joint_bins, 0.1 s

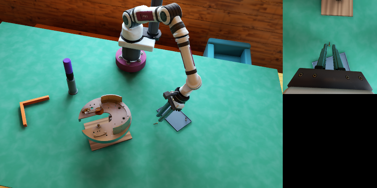R joints -44 50 90 -51 65 -68, 374 211 52, 21 -43 -88, -89 -46 2, 16. Camera 1067 175 1042, -63 -6 -77, -18 98 7

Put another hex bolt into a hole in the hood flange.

121 136 121 115 142 134 52
